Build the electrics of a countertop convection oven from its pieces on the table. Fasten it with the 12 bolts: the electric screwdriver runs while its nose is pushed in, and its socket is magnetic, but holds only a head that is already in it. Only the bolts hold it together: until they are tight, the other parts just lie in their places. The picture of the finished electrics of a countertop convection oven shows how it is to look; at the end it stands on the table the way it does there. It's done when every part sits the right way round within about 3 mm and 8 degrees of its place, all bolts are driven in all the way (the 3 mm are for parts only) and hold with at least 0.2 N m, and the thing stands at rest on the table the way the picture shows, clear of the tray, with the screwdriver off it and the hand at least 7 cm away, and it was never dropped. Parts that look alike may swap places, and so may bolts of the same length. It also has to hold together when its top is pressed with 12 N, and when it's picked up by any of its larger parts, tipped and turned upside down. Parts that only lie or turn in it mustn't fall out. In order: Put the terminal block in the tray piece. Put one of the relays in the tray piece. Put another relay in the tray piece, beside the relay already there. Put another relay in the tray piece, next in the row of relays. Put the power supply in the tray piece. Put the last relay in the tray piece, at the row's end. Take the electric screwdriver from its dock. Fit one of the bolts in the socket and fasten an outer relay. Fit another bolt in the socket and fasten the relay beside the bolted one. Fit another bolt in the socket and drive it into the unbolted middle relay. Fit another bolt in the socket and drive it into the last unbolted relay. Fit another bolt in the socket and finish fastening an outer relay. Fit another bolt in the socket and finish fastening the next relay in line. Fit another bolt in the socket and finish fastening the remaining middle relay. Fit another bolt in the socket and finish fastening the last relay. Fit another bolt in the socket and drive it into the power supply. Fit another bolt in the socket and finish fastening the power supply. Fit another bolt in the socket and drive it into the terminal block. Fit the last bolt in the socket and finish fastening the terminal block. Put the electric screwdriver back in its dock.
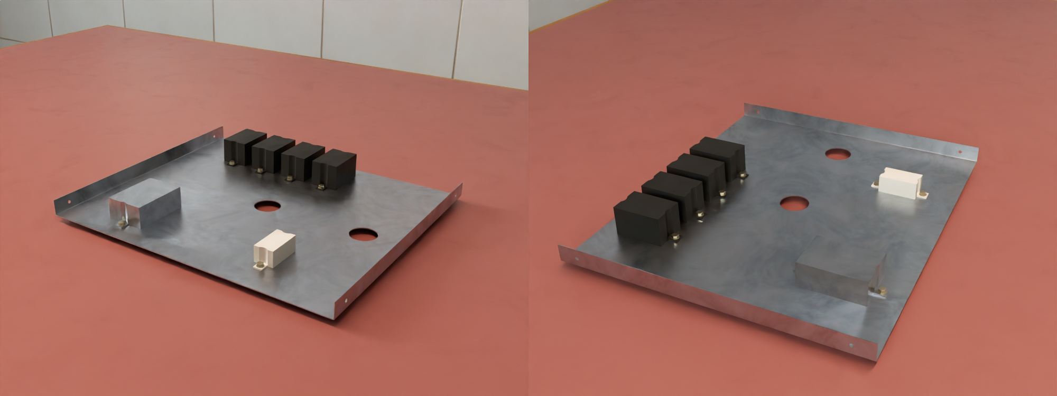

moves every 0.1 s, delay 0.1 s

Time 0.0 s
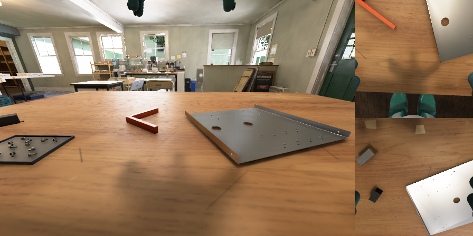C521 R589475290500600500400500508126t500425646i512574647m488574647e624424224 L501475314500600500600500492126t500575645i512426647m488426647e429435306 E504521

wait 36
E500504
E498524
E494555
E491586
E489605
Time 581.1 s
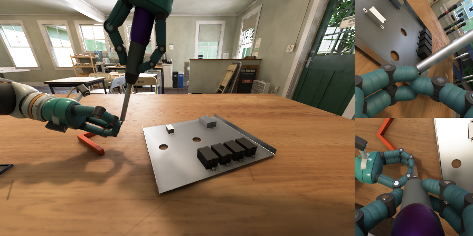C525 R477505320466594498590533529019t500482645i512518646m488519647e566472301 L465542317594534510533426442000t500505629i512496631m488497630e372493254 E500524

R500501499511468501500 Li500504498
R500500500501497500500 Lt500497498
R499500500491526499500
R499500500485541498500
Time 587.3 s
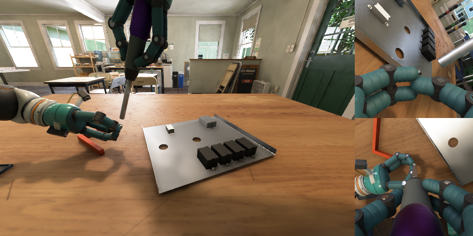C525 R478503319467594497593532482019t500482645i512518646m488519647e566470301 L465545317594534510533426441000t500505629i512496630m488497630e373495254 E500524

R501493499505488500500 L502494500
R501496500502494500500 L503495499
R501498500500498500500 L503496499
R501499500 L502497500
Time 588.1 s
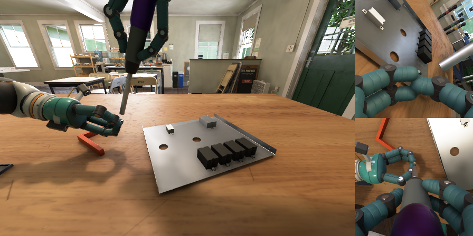C525 R479500319466594497594534503019t500482645i512518646m488519647e567469301 L466541317594534510533426441000t500505629i512496630m488497630e372493254 E500524

hold
hold
hold
hold
hold
hold
hold
Rm500473488
hold
hold
hold
Ri500475488
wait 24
R500500500
R499502501
R499505503
R499506504
R498506503
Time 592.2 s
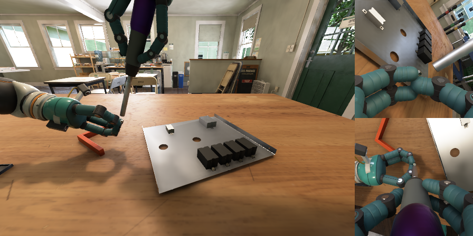C525 R479502319467594497594534503019t500482645i512518646m488519647e567469301 L466541317594534510533426441000t500505629i512496630m488497630e372493254 E500524

R497506502
R497505501
R498503500
R499502499
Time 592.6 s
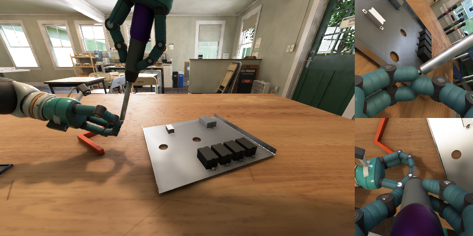C525 R477504320466594497594534503019t500482645i512518646m488519647e566471301 L466541317594534510533426441000t500505629i512496630m488497630e372493254 E500524

hold
R500501499501498500500
R499501500502495500500
R499501500505486501500
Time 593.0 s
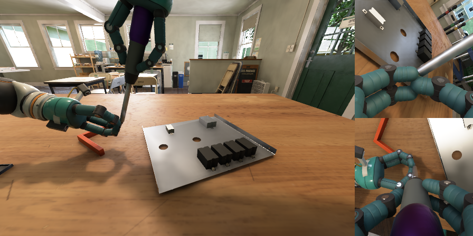C525 R477505320466594498594534506019t500482645i512518646m488519647e566471301 L466541317594534510533426441000t500505629i512496630m488497630e372493254 E500524

R500500499510473501500
R501500499513464501500 L501499500
R500500499514461501500 Li500503499
R500500500508478501500
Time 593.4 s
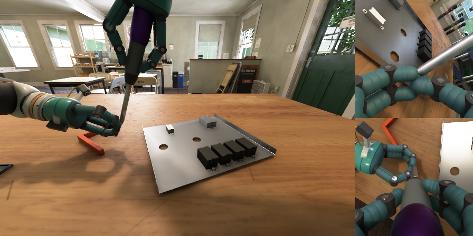C525 R477505320466594497582531548019t500482645i512518646m488519647e566472301 L466542317594534510533426441000t500505629i512496630m488497630e372493254 E500524

R500500500497509500500
R500500501488533499500
R500500501484544499500
R500500501483547498500
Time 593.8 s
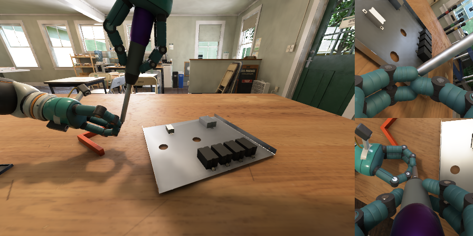C525 R477505320466594497590533529019t500482645i512518646m488519647e566472301 L466542317594534510533426441000t500505629i512496631m488497630e372493254 E500524

R500500500483547498500
R499500500484546498500
R500500500484545498500
R500500500490529499500 Lm500502499
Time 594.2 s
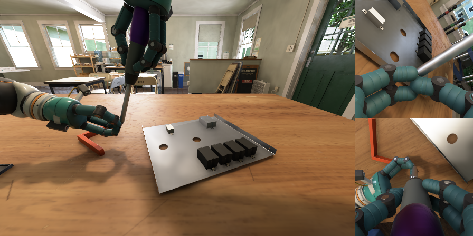C525 R477506320467594497586528457019t500482645i512518646m488519647e565471301 L466542317594534510533426441000t500505629i512496631m488497630e372493254 E500524

R499500500500499500500
R499499500505485501500
R499499500504490501500
hold
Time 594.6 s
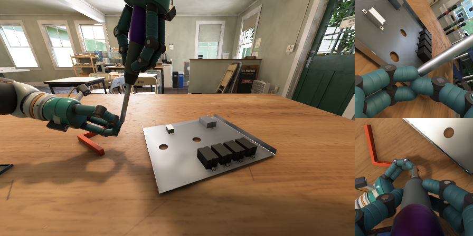C525 R477505321467594497584528454019t500482645i512518646m488519647e565471301 L466541317594533510533426441000t500505629i512496631m488497630e372493254 E500524

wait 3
Lt500498499i500502499
Lt500499499m500501499
L500501500m500501500
L499502499i500501499
L498504499t500499500
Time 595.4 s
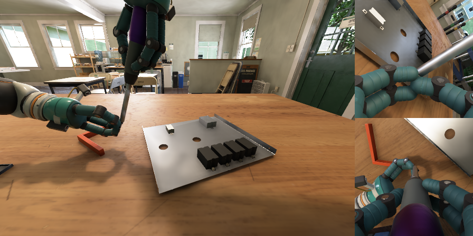C525 R477506321467594497585528455019t500482645i512518646m488519647e565471301 L466542317594533510533426441000t500505629i512496630m488497630e372493254 E500524

L497506499t500499500i500501500m500501500
R500499500 L497508499
L497508499t500500499
L498506500t500501500i500499500m500500499
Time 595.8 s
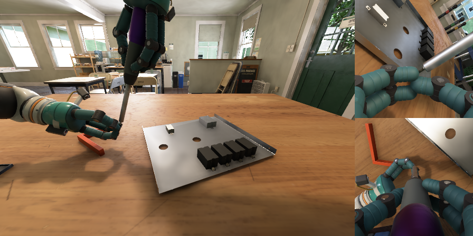C525 R477506320467594497584528455019t500482645i512518646m488519647e565471301 L465544317594533510533426441000t500505629i512497630m488496631e372495254 E500524

Li500499500
Lt500499500
Lt500499500
hold
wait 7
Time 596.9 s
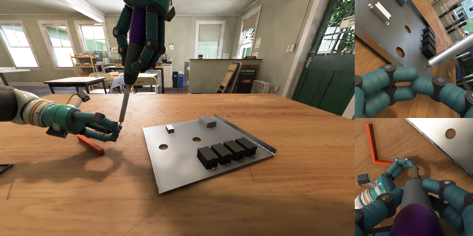C525 R477506321467594497584528455019t500482645i512518646m488519647e565471301 L464545317594534510533426441000t500505629i512496631m488496630e373495253 E500524

hold
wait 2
Rt500530484
hold
hold
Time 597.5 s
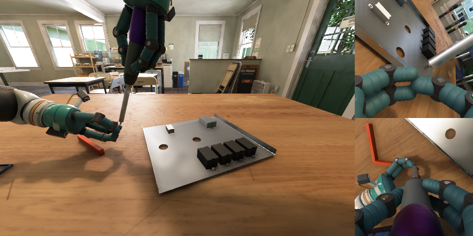C525 R477506321467594497584528455019t500482645i512518646m488519647e565471301 L464545317594534510533426441000t500505629i512496631m488496630e373495253 E500524

hold
hold
hold
hold
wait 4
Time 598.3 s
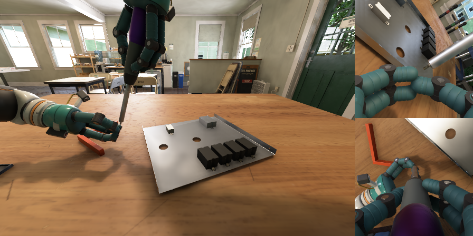C525 R477506321467594497584528455019t500482645i512518646m488519647e565471301 L464545317594534510533426441000t500505629i512496631m488496630e373495253 E500524

hold
hold
hold
hold
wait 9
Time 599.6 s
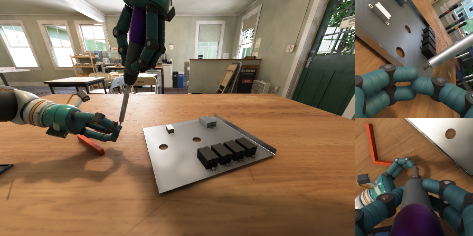C525 R477506321467594497584528455019t500482645i512518646m488519647e565471301 L464545317594534510533426441000t500505629i512496631m488496630e373495253 E500524

hold
hold
hold
hold
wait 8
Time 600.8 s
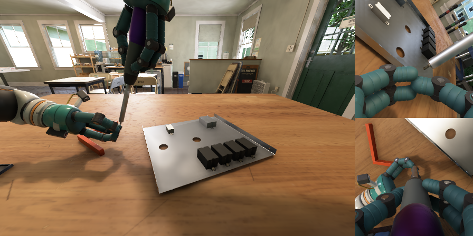C525 R477506321467594497584528455019t500482645i512518646m488519647e565471301 L464545317594534510533426441000t500505629i512496631m488496630e373495253 E500524

hold
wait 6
R501499500
R505500499500502499500 L492500496499499503500t500501500i500499500m500499500
R511502499499504497500 L482500492498499507500t500503500i500497500m500497500
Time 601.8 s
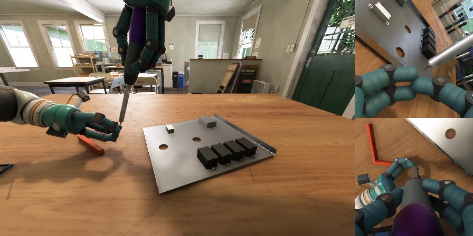C525 R477506321467594497584528455019t500482645i512518646m488519647e565471301 L464545317594534510533426441000t500505629i512496631m488496630e373495253 E500524

R522503499498509495500 L471501488496500512500t500505500i500495500m500495500
R533504500496515493500 L463503485494501515500t500505500i500495500m500495500e489462491
R542503500496519491500 L458504482492501517500
R548502500496521489500 L456505482492500519500
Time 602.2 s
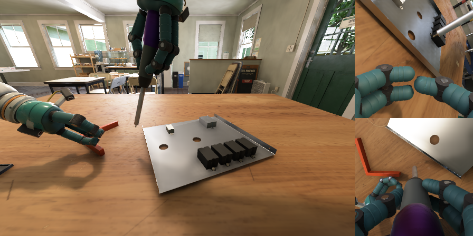C525 R486507321473596499579521442019t500482645i512518646m488519647e571470300 L452547312587549508545429446001t500510629i512492630m488492630e368484250 E500524

R551504500496523488500 L455506480492500519500
R551506500497523488500 L453504479493500519500
R547508500498522489500 L453504480493501518500
R542510499499519490500 L454504482493501518500
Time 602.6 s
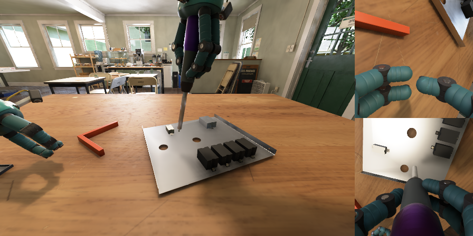C525 R508510321490599500557506418019t500482645i512518646m488519647e584468297 L432549303570571501564438454004t500511629i512490631m488490630e365470243 E500524

R532513499499514493500 L453504482493500519500
R520516500499509495500 L454503482494499519500
R510519501499505497500 L453504481495498519500
R503518501 L451505481495498519500
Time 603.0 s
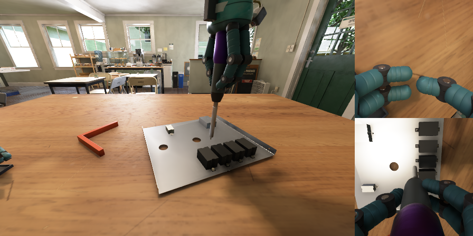C525 R523516321501600500538500408019t500482645i512517646m488519647e591469295 L412551294548587493579453460004t500511629i512490631m488490630e364462237 E500524

R500513500 L452505482495499519500
R499508500 L455506483495499519500
R499503500 L457506484495498519500
R500501500 L456505485496498519500
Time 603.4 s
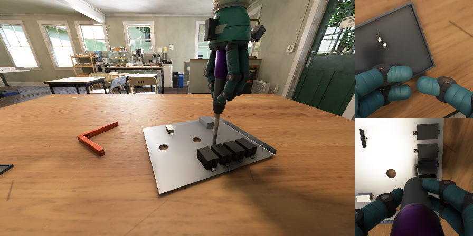C525 R524522321502600500537499407019t500482645i512517646m488519647e592472294 L390554286522597487590474465004t500511629i512490631m488490630e364457232 E500524

L462505487496499517500
L472508489497499512500
L485510494499500507500
L494511498
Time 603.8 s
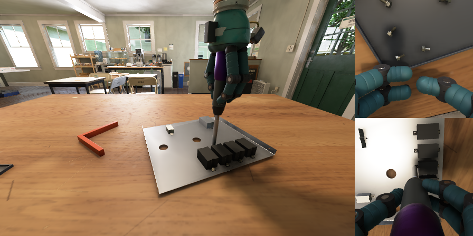C525 R524523321502600500537499407019t500482645i512517646m488519647e592472294 L374557280500598481595494468004t500511629i512490631m488490630e364456230 E500524

L499510500
L500507500
L500504501
L501502502
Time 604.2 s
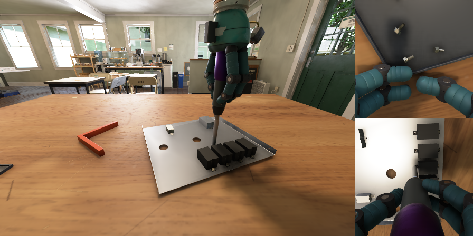C525 R524523321502600500537499407019t500482645i512517646m488519647e592472294 L372561279497598481595497468004t500511629i512490631m488490630e363458231 E500524

L502501503
L502500504
L502500505
L501500505
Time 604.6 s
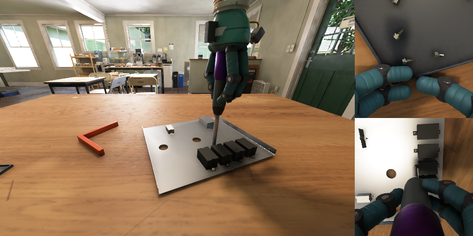C525 R524523321502600500537499407019t500482645i512517646m488519647e592472294 L373561280497598481595497468004t500511629i512490631m488490630e363459232 E500524

L501500504
L501500504
L501500504
L501500504
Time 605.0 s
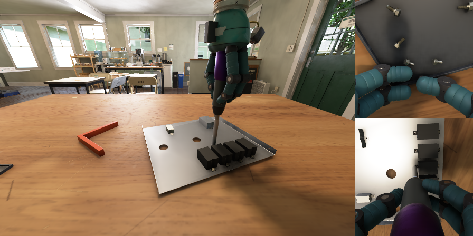C525 R524523321502600500537499407019t500482645i512517646m488519647e592472294 L373561283497598481595497468004t500511629i512490631m488490630e364460234 E500524

L501500504
L501500504
L501500504
L501500505
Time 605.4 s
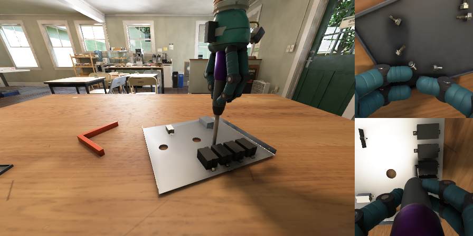C525 R524523321502600500537499407019t500482645i512517646m488519647e592472294 L374561284497598481595497468004t500511629i512490631m488490630e364462235 E500524

L501500505
L501499504
L501497503
L501495502i500499500m500499500
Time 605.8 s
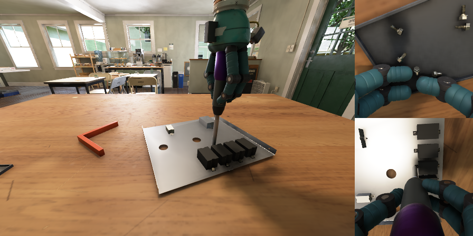C525 R524523321502600500537499407019t500482645i512517646m488519647e592472294 L374561286497598481595497468004t500511629i512490631m488490630e364462236 E500524

L500491501501499500500
L499486500504499499500t500502500i500498500m500498500
L498480501508500498500
L497477502511500498500t500502500i500498500m500498500
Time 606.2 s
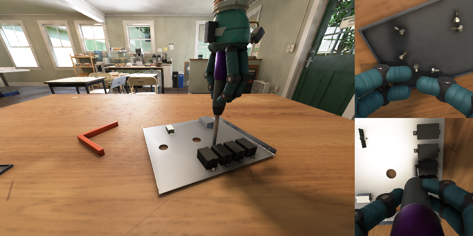C525 R524523321502600500537499407019t500482645i512517646m488519647e592472294 L374557287498599484595497469006t500512629i512489631m488489630e364460234 E500524

L496481503511500498500
L496487503508500499500t500501500
L497493501504500499500
L499497500
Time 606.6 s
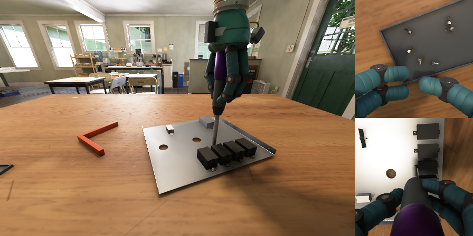C525 R524523321502600500537499407019t500482645i512517646m488519647e592472295 L373550289500600499595500468009t500514629i512487631m488487631e364451227 E500524

L500500500501500500500
hold
hold
hold
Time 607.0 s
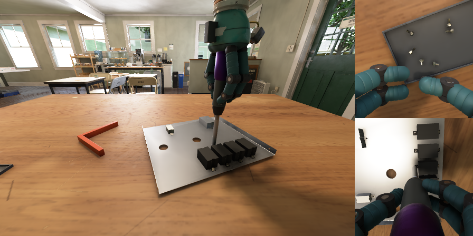C525 R524523321502600500537499407019t500482645i512517646m488519647e592472294 L372549289500600501595500468010t500514629i512487631m488487631e365450226 E500524

hold
hold
hold
hold
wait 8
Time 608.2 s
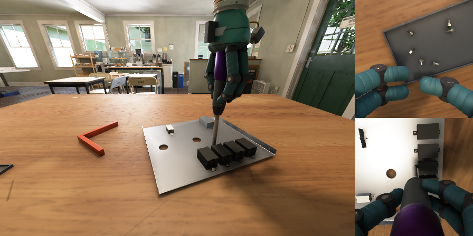C525 R524523321502600500537499407019t500482645i512517646m488519647e592472294 L372549289500600500595500468010t500514629i512487631m488487631e365450226 E500524

hold
hold
hold
hold
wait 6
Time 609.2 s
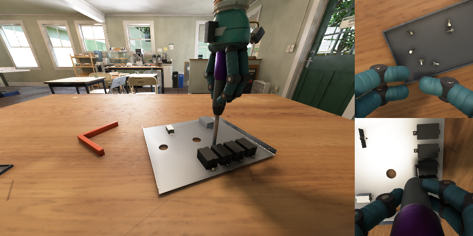C525 R524523321502600500537499407019t500482645i512517646m488519647e592472294 L372549289500600500595500468010t500514629i512487631m488487631e365450226 E500524

hold
hold
hold
hold
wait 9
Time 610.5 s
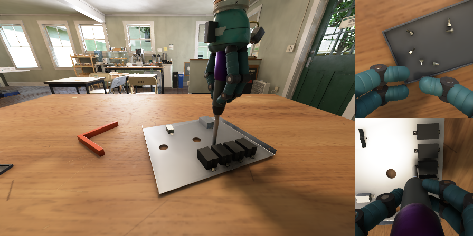C525 R524523321502600500537499407019t500482645i512517646m488519647e592472294 L372549289500600500595500468010t500514629i512487631m488487631e365450226 E500524

hold
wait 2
L500500500499498500500
L501500499499495500500
L502500499499488500500
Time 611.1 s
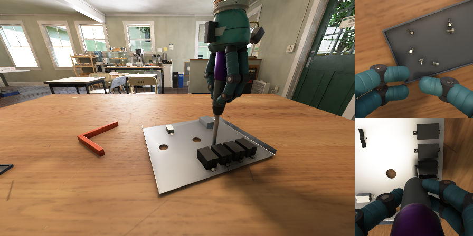C525 R524523321502600500537499407019t500482645i512517646m488519647e592472294 L372549289500600500595500470010t500514629i512487631m488487631e365451226 E500524

L503500498498480500500
L505500497496472501500
L505501497495467501500
L505501497496464502500
